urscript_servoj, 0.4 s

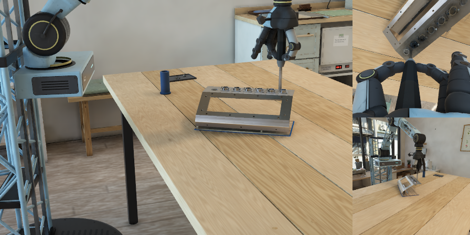R joints -2 40 1 82 -1 59 -112, 824 32 221, -1 -1 -100, -43 90 -1, 21, tips 0 -26 158, 30 106 171, 0 19 160, -30 94 176. Torso joints 464. Camera 408 -1680 579, 3 95 -31, 100 -4 -3
servoj([-0.0359, 0.6912, 0.0151, 1.4278, -0.0221, 1.0322, -1.9568])
rq_move(219)
set_thumb([0.000, -0.026, 0.158])
set_index([0.030, 0.106, 0.171])
set_middle([0.000, 0.019, 0.160])
set_ring([-0.030, 0.094, 0.176])
set_torso([0.464])

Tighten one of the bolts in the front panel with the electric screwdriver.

servoj([-0.0363, 0.6927, 0.0156, 1.4256, -0.0216, 1.0317, -1.9563])
rq_move(244)
set_thumb([0.000, -0.014, 0.153])
set_middle([0.000, -0.001, 0.149])
set_ring([-0.030, 0.095, 0.176])
